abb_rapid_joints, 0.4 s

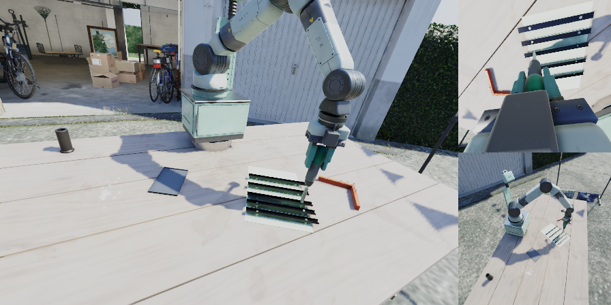R joints -24 47 -12 92 12 42 39, 517 111 165, 1 -2 -100, -54 -84 1, 34. Camera 861 -373 451, -77 43 -47, 43 90 11
MoveAbsJ [-24.1,47.1,-12.4,91.8,11.8,42.2,39.5], vmax, fine, tool0;
g_MoveTo 34.0;

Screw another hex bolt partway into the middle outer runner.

MoveAbsJ [-24.1,46.9,-12.3,92.0,11.8,41.8,39.4], vmax, fine, tool0;
g_MoveTo 0.4;
